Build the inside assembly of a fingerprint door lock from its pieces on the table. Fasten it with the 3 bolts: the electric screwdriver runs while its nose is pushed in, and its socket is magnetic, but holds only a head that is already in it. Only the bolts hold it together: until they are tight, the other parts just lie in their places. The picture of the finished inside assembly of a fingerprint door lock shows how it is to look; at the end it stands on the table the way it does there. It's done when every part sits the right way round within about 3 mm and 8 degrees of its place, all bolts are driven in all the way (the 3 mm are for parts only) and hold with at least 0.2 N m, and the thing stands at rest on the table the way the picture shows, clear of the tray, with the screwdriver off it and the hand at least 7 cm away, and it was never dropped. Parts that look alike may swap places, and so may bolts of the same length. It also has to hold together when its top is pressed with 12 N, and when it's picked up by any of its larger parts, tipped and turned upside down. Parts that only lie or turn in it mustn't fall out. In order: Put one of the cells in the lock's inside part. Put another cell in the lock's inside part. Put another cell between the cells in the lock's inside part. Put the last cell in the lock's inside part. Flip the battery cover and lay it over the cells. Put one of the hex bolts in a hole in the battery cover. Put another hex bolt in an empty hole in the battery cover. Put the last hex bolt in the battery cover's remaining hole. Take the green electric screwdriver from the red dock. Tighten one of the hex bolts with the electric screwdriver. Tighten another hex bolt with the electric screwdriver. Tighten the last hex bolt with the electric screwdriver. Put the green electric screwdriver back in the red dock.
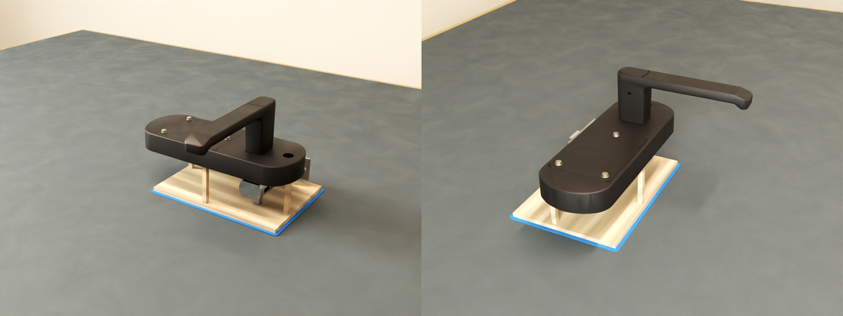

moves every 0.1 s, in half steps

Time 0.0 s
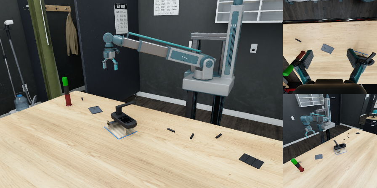C521 R440585606499600500585500447096e464535608

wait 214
R500498500
R500488500
R500474500
R500456500
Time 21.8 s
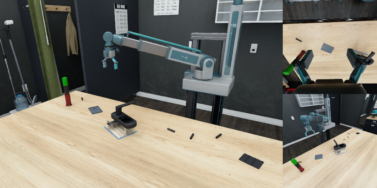C521 R440583606499600500585501447096e464534608

R500442500e500440500
R500430500e500426500
R500420500e502414500
R500416500e502410500
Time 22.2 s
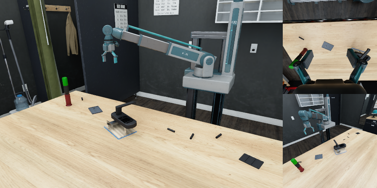C521 R440571606499600500585501447096e464523608

R500416500e502408500
R500418500e502410500
R500426500e502416500
R500436500e502426500
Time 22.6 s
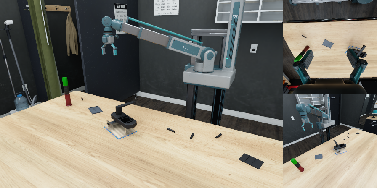C521 R440559606499600500585501447096e464510608

R500450500e502438500
R500466500e502454500
Re502472500
hold
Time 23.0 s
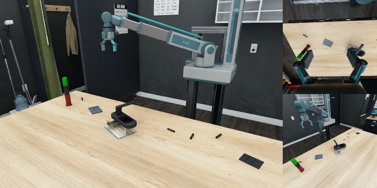C521 R440552606499600500585501447096e464502608

hold
hold
hold
hold
hold
